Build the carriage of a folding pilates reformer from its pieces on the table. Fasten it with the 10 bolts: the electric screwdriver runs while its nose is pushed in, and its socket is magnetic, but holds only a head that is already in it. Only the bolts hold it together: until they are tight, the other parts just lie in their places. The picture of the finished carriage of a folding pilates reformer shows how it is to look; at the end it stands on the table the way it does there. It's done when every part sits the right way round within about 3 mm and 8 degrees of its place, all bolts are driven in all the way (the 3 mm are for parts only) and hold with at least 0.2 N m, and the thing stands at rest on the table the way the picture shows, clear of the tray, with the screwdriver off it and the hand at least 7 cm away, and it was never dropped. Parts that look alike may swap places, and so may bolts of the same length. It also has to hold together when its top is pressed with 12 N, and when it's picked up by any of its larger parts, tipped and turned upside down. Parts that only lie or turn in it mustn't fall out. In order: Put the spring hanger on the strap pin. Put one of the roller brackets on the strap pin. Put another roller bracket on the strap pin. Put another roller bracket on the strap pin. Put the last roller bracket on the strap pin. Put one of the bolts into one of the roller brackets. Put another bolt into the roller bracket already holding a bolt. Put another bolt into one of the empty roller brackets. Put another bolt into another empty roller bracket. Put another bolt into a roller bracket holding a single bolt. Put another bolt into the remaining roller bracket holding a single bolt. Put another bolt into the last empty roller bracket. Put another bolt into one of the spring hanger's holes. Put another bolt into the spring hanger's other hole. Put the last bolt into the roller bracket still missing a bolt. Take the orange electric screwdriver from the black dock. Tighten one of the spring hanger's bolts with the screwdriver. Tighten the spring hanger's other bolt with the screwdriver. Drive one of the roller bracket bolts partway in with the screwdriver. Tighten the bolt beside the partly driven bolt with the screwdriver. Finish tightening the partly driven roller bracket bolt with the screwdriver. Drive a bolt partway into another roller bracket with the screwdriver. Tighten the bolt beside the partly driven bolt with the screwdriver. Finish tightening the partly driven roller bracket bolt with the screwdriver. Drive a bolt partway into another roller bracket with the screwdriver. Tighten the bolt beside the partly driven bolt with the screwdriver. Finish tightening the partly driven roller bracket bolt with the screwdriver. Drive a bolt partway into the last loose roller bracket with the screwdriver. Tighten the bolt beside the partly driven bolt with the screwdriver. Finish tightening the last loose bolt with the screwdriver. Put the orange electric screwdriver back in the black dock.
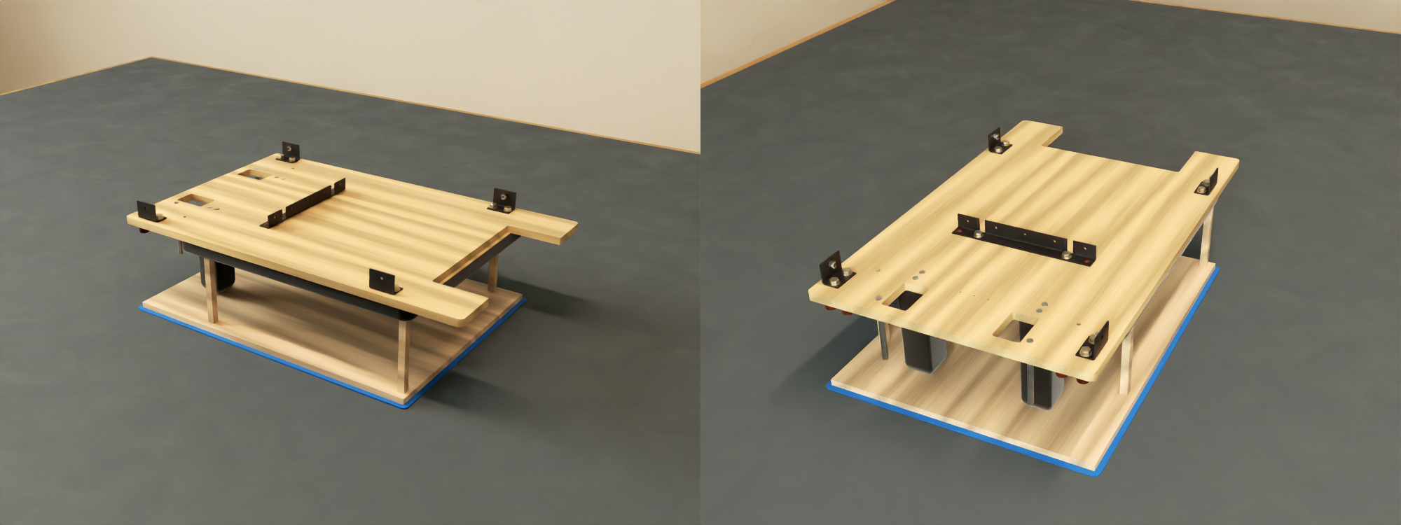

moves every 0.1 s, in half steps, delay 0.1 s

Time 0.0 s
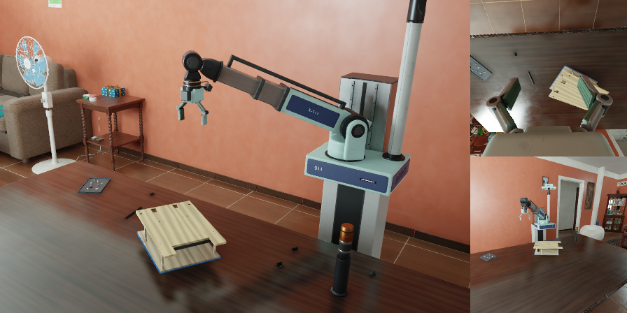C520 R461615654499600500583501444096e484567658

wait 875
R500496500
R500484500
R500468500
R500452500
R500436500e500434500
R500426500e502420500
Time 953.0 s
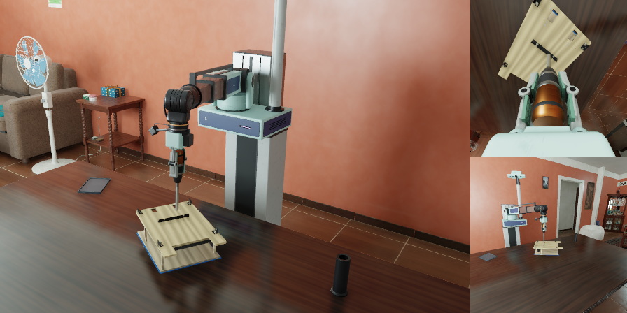C520 R453634584498600495540505592034e461579610

R451484480
R466488487
hold
hold
hold
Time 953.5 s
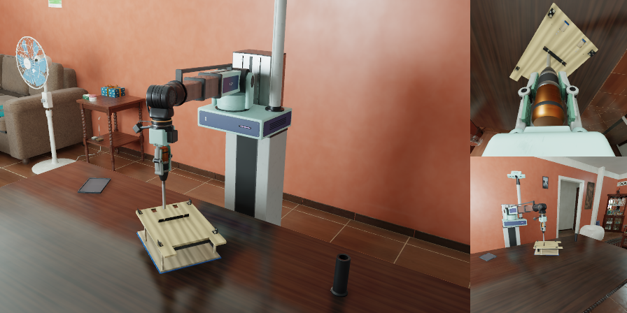C520 R443631580501600494540505592034e451577606

hold
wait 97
R500500502498500498500
R497506506496500497500
R494516511493500497500
R492528519489500496500
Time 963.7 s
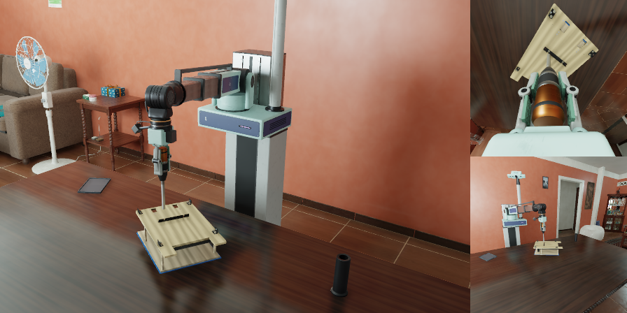C520 R443632580502600492540506591034e450578608

R492538521487500495500
R495538517489500496500
R498530510
R500520502
R500514500
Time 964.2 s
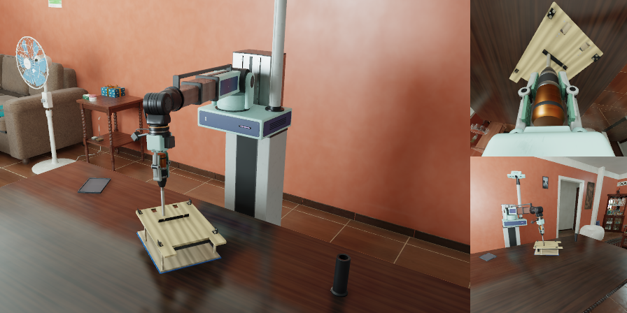C520 R442639583505599486540511591034e448584614

hold
hold
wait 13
R498500500498500500500
R498502500
hold
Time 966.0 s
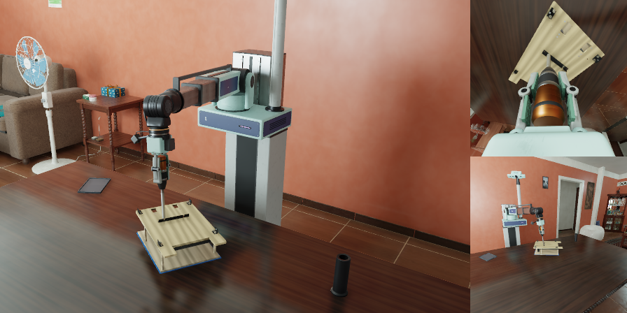C520 R442641583505599485540512591034e448585614

hold
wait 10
R500500500
R500502500
R500508500500500498500
R498512498
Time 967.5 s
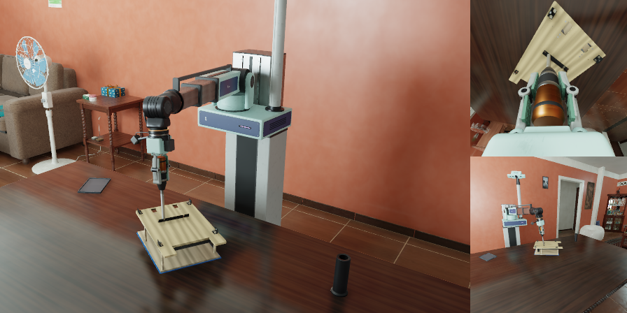C520 R441641583505599485540512591034e448586614

hold
hold
hold
hold
R500502500
